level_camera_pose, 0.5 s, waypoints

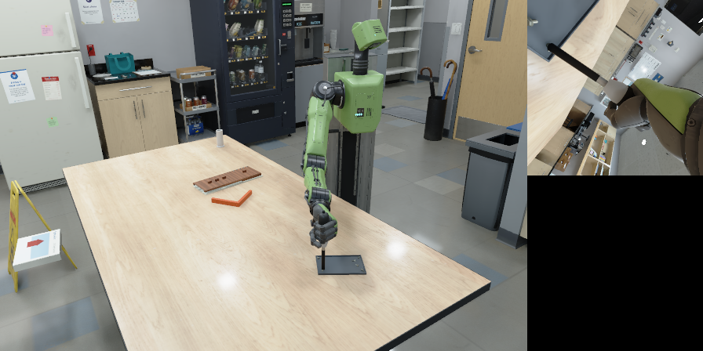R 110 634 986, -66 6 -75, 75 2 -66, 0, tips 35 64 102, 20 38 68, 5 37 67, -10 34 62. Base. Camera 778, -2 40 92, 100 4 0
R528658496434506425575502434000t500500500i500500500m500500500r500500500 B500500500

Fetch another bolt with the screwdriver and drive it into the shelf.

R525659495433505426574503433000t500501499i501506490m501509490r499510493
